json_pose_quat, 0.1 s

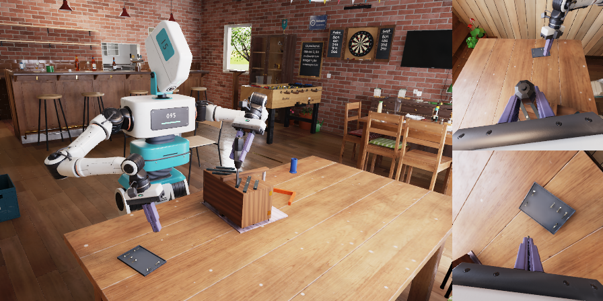R 473 -263 843, 13 24 -96, -76 -61 -25, 2. L 533 67 1068, 15 -56 -82, -97 -26 -1, 34. Base. Camera 1385 -744 1457, -72 63 -30, 65 76 4
{"right": {"position": [0.473, -0.263, 0.843], "rotation": [0.137, -0.896, 0.423, -0.006], "gripper": 0.002}, "left": {"position": [0.533, 0.067, 1.068], "rotation": [0.181, 0.756, -0.581, 0.242], "gripper": 0.034}, "base": [0.000, 0.000, 0.000]}

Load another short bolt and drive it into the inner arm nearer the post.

{"right": {"position": [0.474, -0.246, 0.852], "rotation": [0.177, -0.916, 0.359, -0.016], "gripper": 0.000}, "left": {"position": [0.533, 0.067, 1.065], "rotation": [0.181, 0.756, -0.581, 0.241], "gripper": 0.024}}
